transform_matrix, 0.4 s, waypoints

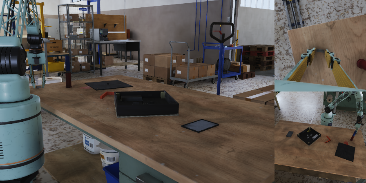R 684 221 31, 12 7 -99, 49 -87 0, 46. Base. Camera -1141 -808 419, 96 15 -22, 16 -99 0
matrix: 0.863 0.491 0.118 0.684 0.487 -0.871 0.067 0.221 0.136 -0.001 -0.991 0.031; gripper: 0.046
base: 0.000 0.000 0.000

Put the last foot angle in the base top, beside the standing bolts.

matrix: 0.863 0.491 0.120 0.683 0.487 -0.871 0.067 0.221 0.137 0.001 -0.991 0.026
